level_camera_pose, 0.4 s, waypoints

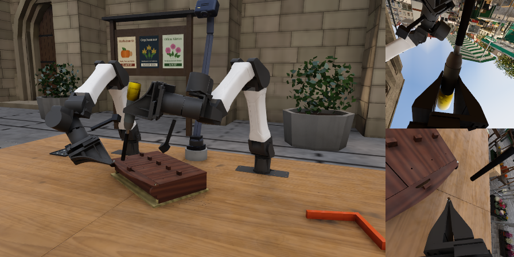R -252 261 814, 58 64 -50, 5 -64 -77, 2. L -174 98 757, -98 -20 7, -7 -1 -100, 29. Camera 368, 0 19 98, 100 -1 0
R437565454558564450505436423002 L456525439402480507493499400029

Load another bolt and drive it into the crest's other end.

R423567465558562448464462415000 L439523453409465522475505403024
